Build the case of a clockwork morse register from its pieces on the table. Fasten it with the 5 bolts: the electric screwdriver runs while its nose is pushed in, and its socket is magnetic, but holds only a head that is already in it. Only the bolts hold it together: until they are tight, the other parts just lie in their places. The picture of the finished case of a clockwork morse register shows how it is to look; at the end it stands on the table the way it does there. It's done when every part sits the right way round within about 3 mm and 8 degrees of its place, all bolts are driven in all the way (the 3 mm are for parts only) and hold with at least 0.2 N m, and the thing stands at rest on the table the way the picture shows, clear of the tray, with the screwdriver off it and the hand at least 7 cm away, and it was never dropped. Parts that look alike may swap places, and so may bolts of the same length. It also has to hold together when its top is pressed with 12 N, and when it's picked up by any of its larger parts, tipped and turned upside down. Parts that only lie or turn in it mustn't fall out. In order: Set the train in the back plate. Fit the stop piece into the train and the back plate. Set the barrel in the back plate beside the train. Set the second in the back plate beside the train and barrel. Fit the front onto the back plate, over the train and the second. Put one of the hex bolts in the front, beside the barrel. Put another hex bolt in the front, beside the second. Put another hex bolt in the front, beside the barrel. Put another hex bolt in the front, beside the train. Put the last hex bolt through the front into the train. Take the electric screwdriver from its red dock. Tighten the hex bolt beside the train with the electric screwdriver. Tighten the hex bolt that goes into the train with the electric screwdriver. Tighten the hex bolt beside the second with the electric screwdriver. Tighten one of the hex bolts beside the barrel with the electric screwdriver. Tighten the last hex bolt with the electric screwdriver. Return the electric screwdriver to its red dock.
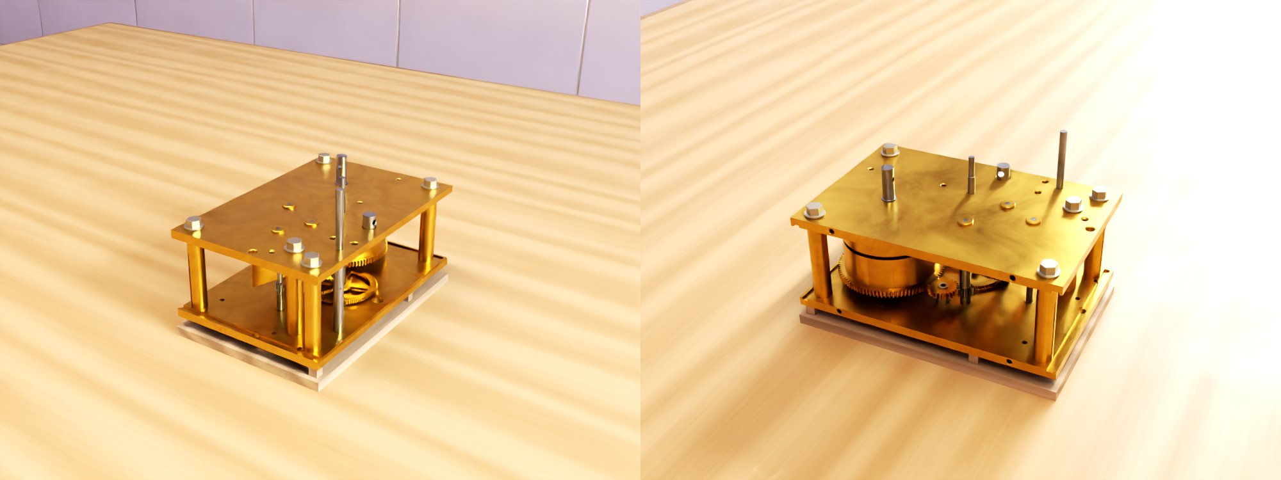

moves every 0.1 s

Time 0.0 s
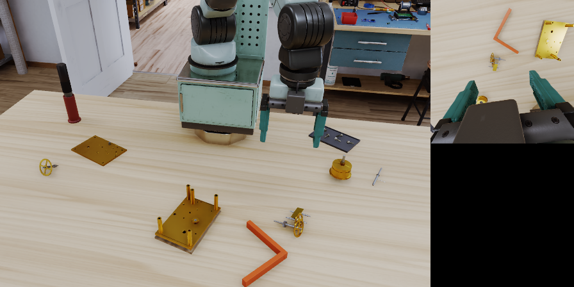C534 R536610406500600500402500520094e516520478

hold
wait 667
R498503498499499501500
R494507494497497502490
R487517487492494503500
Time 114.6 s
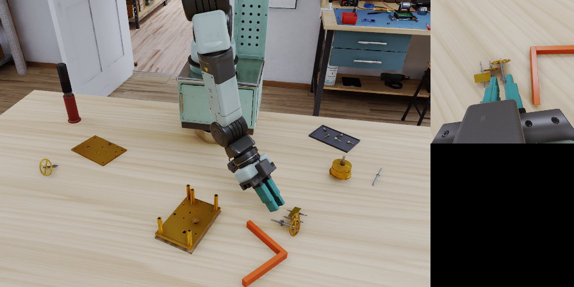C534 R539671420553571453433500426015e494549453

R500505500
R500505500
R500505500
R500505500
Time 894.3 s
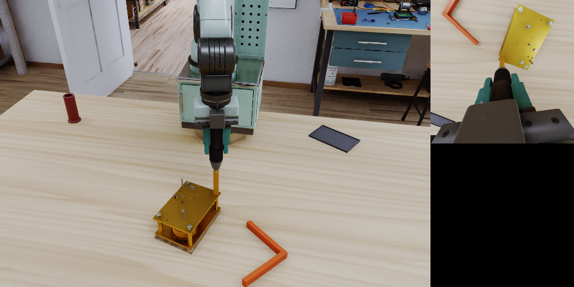C534 R500633429500600501400500494033e497514484

hold
R500504501
hold
hold
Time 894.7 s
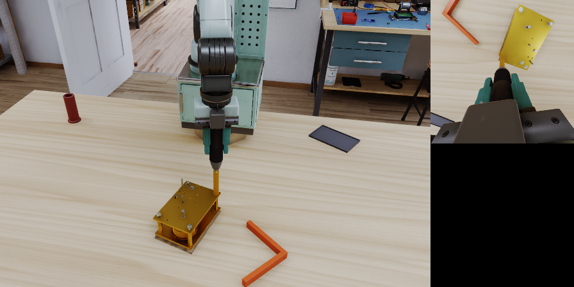C534 R500633429500600501400500494033e497514484

hold
R500505501
hold
hold
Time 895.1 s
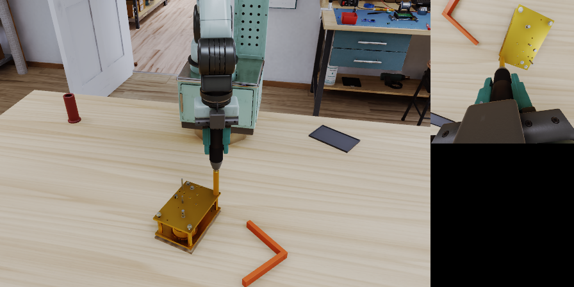C534 R500633429500600501400500494033e497514484

hold
hold
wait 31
R500504501
R500501501
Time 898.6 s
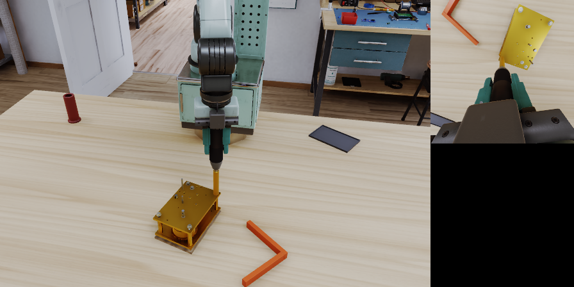C534 R500633429500600501400500494033e497514484

R500496500
R500491500
R499488500
R498485498
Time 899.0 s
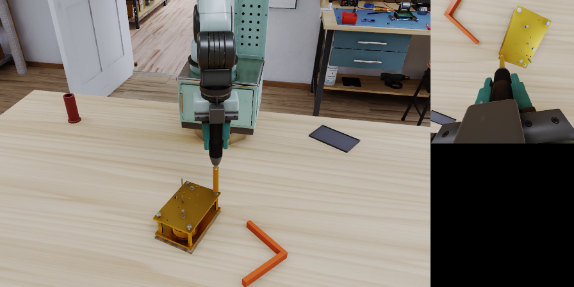C534 R499629429500600501400500494033e497512486

R496487493
R492491483
R487495473
R482496465
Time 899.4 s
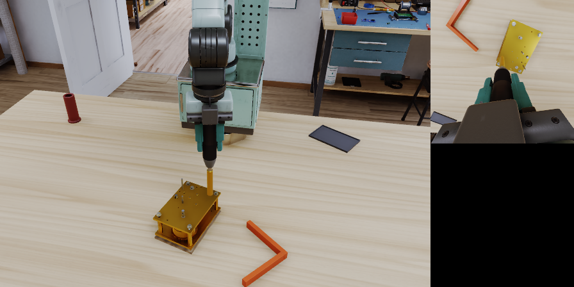C534 R495625420500600501400500494033e495514483

R480497461
R479497460
R481498463
R485500471
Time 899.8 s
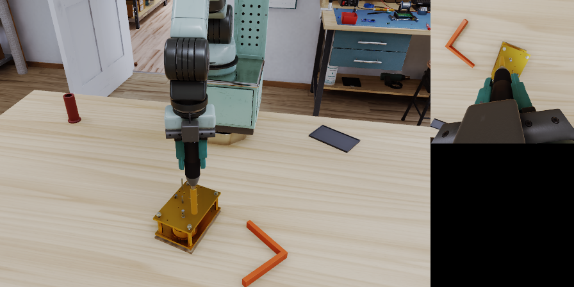C534 R486625403500600501400500495033e491523473

R491503481
R495504490
R498504497
hold
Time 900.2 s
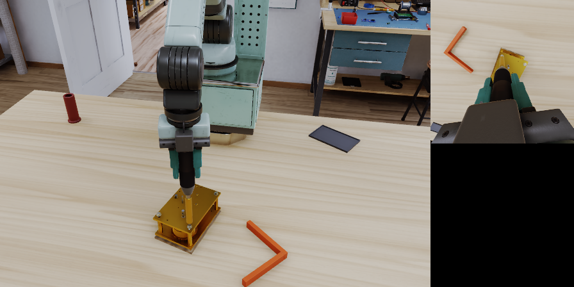C534 R484627399500600501400500494033e490527469

R500500500
hold
R500499500
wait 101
R500501500
R499503499
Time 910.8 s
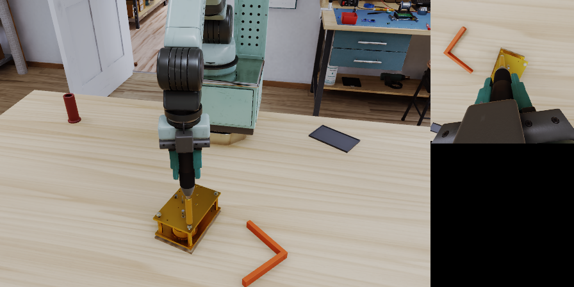C534 R484627399500600501400500494033e490527469

R499505499
R499506499
R500506500
R500506500
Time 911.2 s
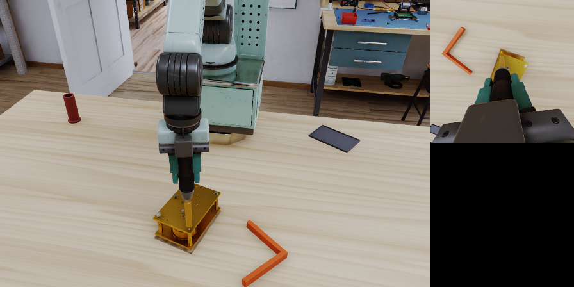C534 R484629399500600501400500494033e490528468

R500506500
R500505501
hold
hold
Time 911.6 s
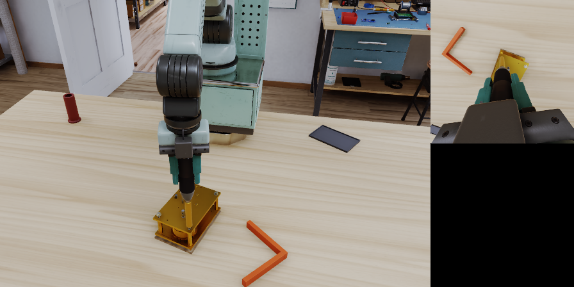C534 R484630399500600501400500494033e489528468

R500505500
hold
R501504500
R500504501
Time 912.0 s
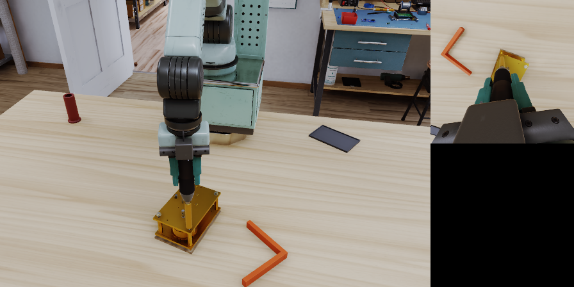C534 R484631399500600501400500494033e490529467

R500504501
R500505501
hold
hold
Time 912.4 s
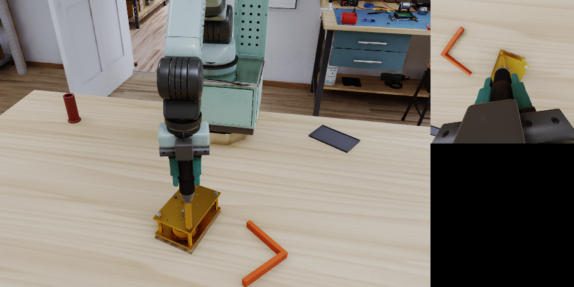C534 R484631399500600501400500494033e490529467

R500504500
R500505500
hold
R500505501
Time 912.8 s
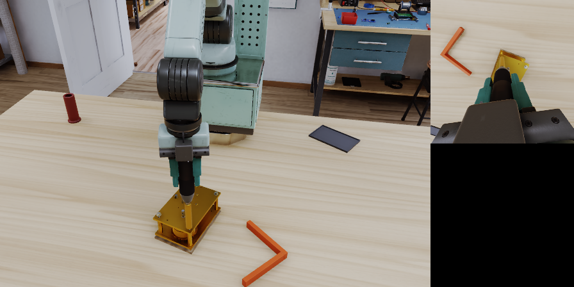C534 R484632399500600501400500494033e489529467

hold
hold
hold
hold
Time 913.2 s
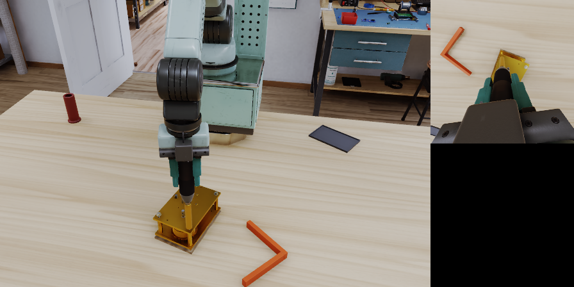C534 R484632399500600501400500494033e489529467

R501505500
hold
hold
R500505501
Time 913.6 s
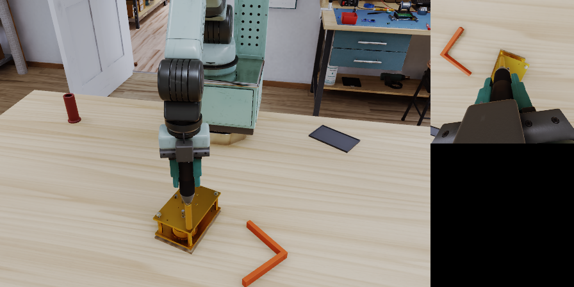C534 R484632399500600501400500494033e490529467

hold
hold
hold
hold
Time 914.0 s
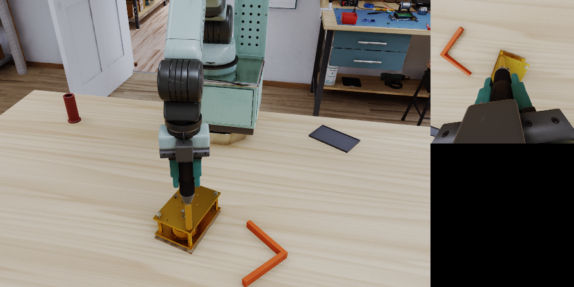C534 R484632399500600501400500494033e490529467

R500505500
hold
hold
R500505501
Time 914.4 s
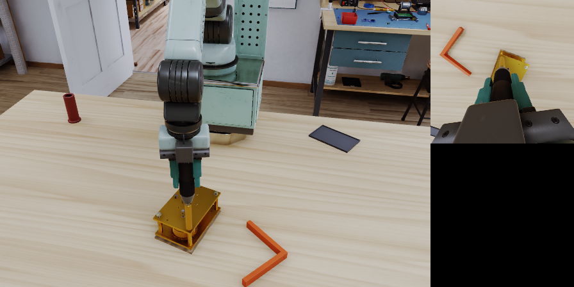C534 R484632399500600501400500494033e490530467

R500505501
hold
hold
hold
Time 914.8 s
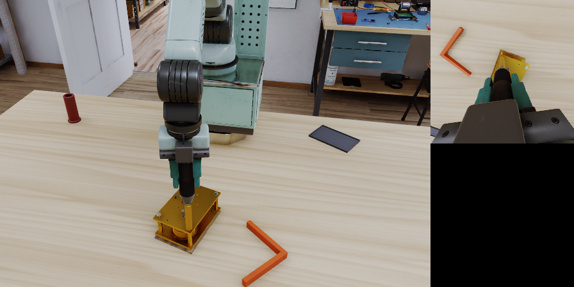C534 R484633399500600501400500494033e489529467

R500505500
hold
R500505501
hold
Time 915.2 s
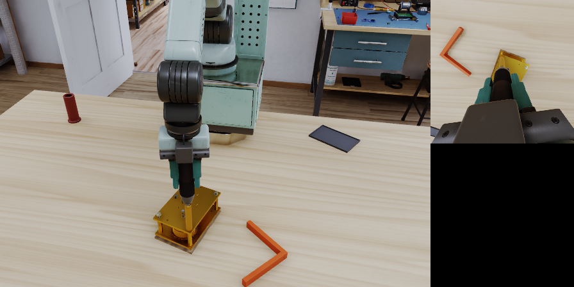C534 R484633399500600501400500494033e489530466

hold
R500505500
hold
hold
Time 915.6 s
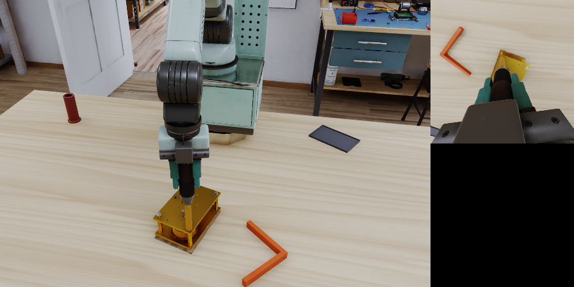C534 R484633399500600501400500494033e489530466

hold
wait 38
R501503501
R501499501
R500494501
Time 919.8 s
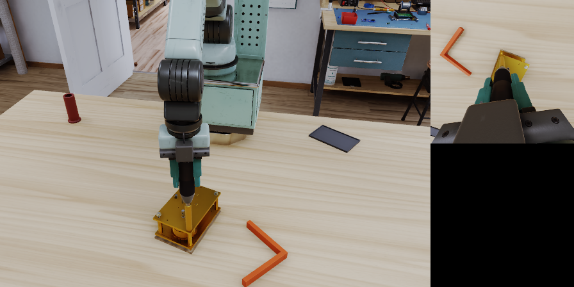C534 R484632399500600501400500494033e490529467

R500489501
R499485501
R497486502500500500500
R489491506
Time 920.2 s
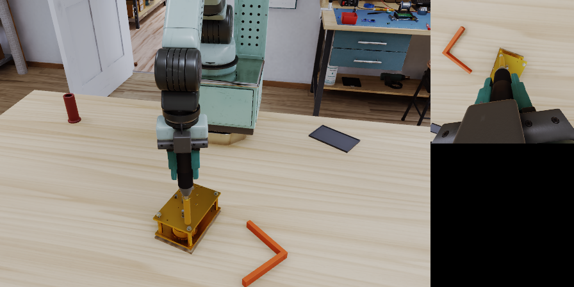C534 R483627400500600500400500494033e489527469

R479494511
R471496515
R468497517
R472499516
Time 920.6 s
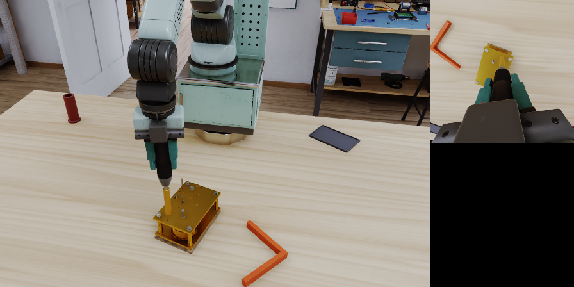C534 R470626406500600500400500495033e484523473

R480502512
R488503506499500500500
R495503503
hold
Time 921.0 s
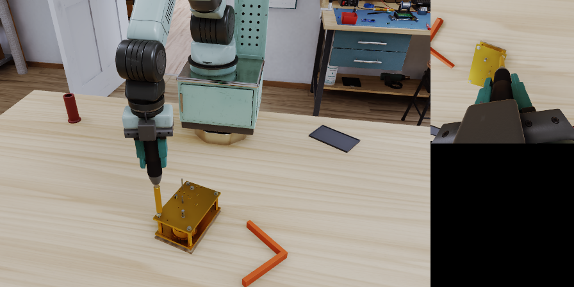C534 R466627409500600499400500494033e481523475

hold
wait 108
R499499500
R498499500501500500500
R498499500
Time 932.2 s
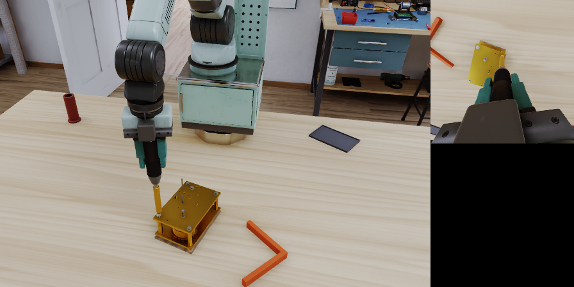C534 R465627409500600500400500494033e481523475

hold
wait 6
R500499499
R500502499
R500505499
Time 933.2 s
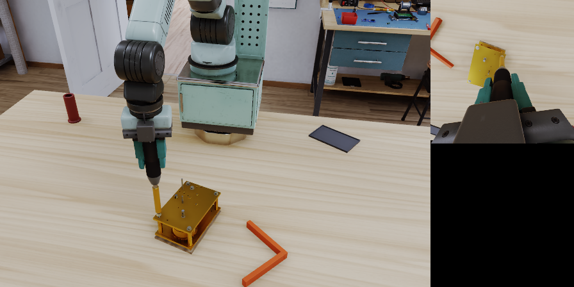C534 R465628409500600500400500494033e481523474

R500506499
R500505500
R500506500
R500507501
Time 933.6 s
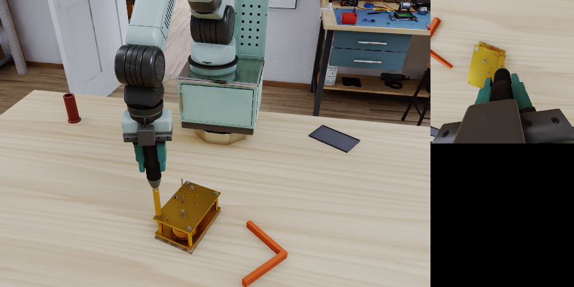C534 R465630408500600500400500494033e480524473

hold
hold
hold
R502505500
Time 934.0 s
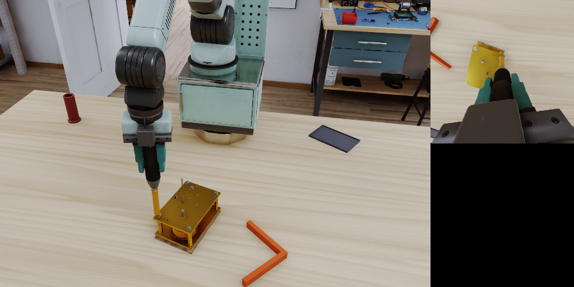C534 R465630409499600501400499495033e481524473

hold
hold
hold
R500504500
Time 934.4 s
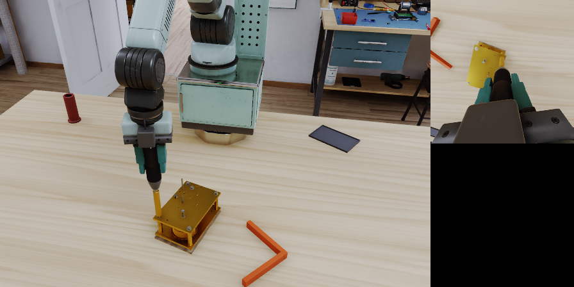C534 R465631408500600501400500494033e480525473

hold
R500504501
R500504501
R500505500
